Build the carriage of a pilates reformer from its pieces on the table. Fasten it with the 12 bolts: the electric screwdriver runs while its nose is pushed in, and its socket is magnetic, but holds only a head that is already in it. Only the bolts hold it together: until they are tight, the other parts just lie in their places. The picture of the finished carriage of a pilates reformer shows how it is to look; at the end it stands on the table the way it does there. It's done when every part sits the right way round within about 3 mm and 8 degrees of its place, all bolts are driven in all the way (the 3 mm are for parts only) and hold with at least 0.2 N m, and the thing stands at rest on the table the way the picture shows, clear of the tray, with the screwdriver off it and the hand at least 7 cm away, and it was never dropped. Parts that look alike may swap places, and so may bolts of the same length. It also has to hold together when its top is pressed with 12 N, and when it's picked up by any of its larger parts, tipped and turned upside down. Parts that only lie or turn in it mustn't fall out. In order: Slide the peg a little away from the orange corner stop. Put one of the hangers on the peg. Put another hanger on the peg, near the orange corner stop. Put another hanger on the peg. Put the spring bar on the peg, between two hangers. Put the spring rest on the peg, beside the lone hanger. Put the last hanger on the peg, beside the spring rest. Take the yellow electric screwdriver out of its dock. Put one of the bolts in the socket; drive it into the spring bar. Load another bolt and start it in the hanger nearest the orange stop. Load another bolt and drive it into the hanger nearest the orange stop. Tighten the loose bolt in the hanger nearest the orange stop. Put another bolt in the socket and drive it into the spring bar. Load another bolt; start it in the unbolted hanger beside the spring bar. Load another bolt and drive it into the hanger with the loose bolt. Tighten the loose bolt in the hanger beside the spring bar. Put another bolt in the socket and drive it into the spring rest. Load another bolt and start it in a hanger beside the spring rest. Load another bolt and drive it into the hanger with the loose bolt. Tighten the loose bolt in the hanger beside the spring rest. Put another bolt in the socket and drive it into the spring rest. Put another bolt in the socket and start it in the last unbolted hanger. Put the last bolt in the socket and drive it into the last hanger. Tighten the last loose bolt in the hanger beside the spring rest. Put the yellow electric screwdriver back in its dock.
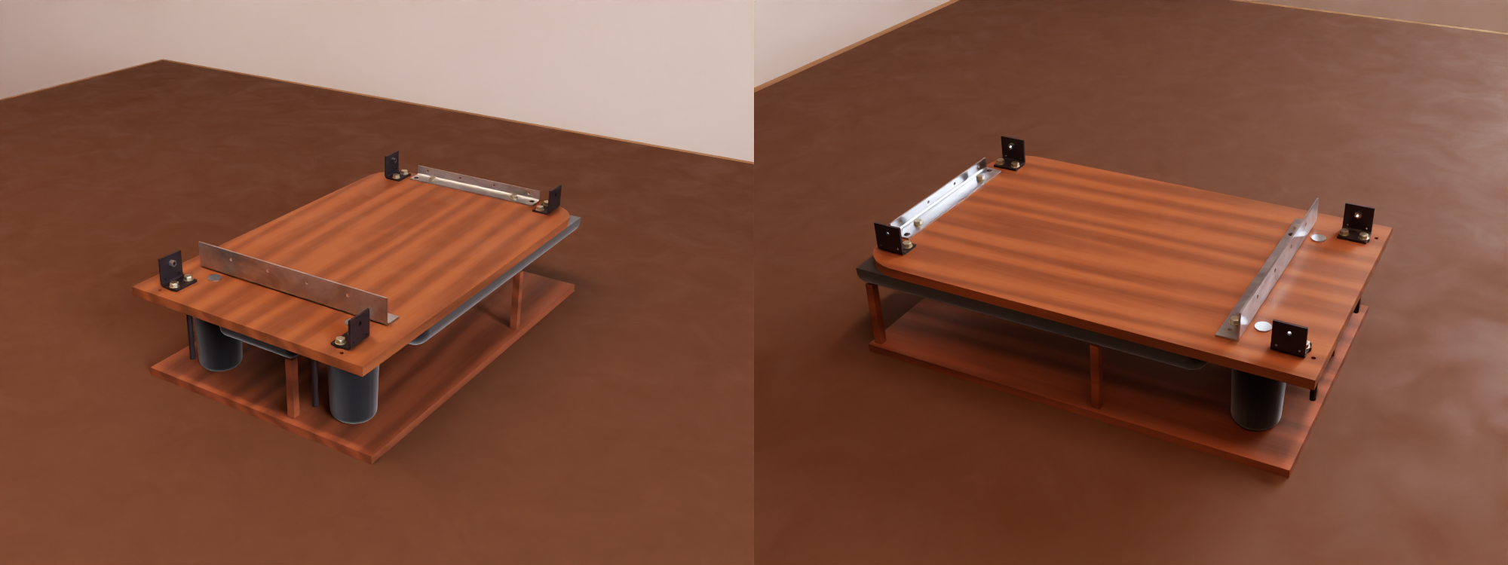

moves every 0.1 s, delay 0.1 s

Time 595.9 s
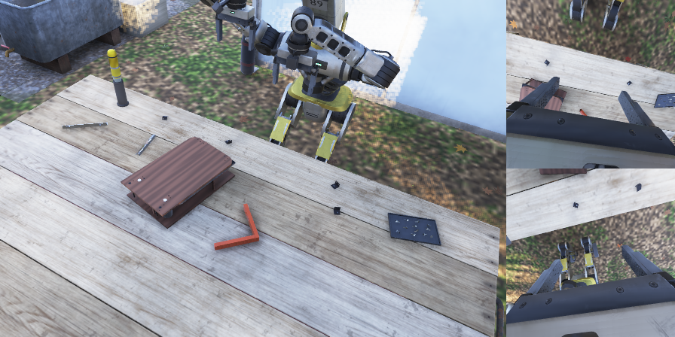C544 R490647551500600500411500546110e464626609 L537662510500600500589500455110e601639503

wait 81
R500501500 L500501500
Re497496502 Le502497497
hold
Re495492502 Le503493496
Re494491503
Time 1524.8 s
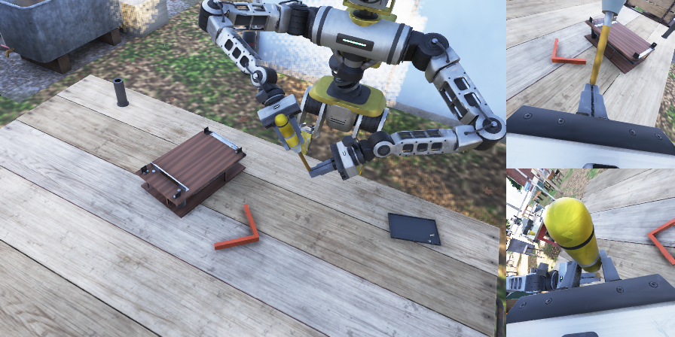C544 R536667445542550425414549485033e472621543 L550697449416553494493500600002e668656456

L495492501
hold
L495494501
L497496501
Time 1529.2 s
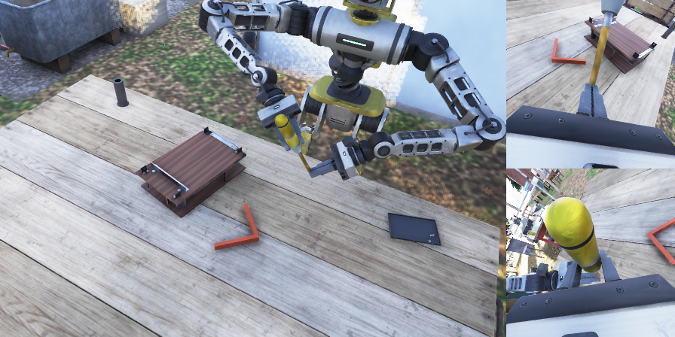C544 R536667445542551425414549485033e472621543 L551697449415553494493500600001e669656457

hold
hold
hold
hold
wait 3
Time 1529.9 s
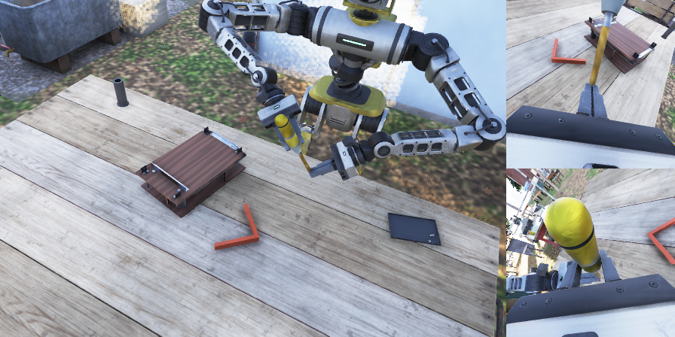C544 R536667445542551425414549485033e472621543 L551697449415553494493500600001e669656457

hold
L499499501
L501501501
L502504501
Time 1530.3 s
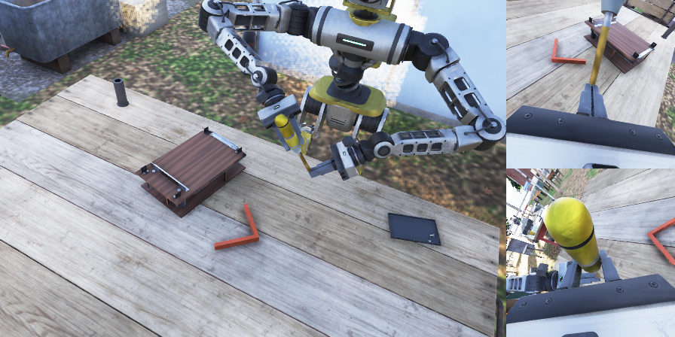C544 R536667445542551425414549485033e472621543 L551698449415552494493500600001e669657457

L503505500
L504505499
L508500500
L512496501
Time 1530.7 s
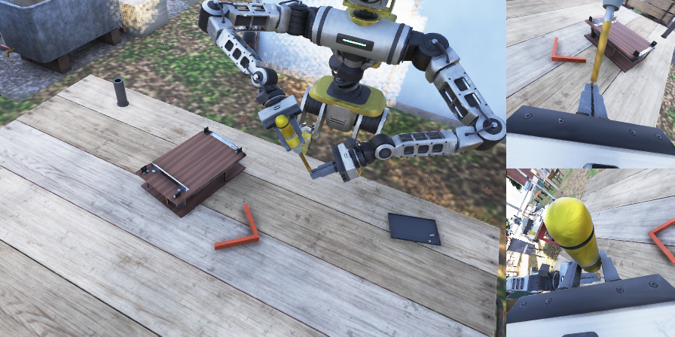C544 R536668445543551425415550485033e472622543 L553699449415552494493500600002e671656458

L512494501
L513494500501500499500
L519499497503498496500e512485501
L526506494505497491500
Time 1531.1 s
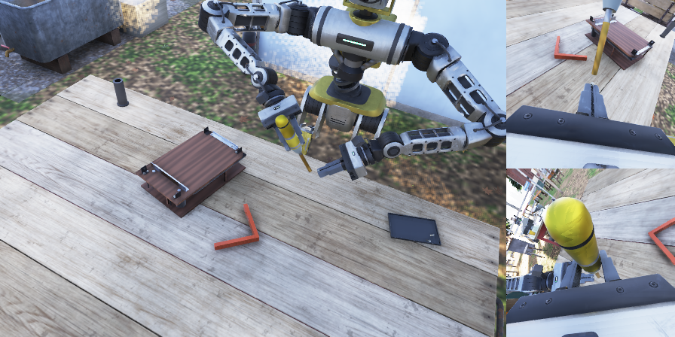C544 R536668445543551425415550485033e472622543 L560697449416554494492498600002e676652459

L537511490508495486500
L546513487510493483500
L550513486510492482500
L550513485509491481500
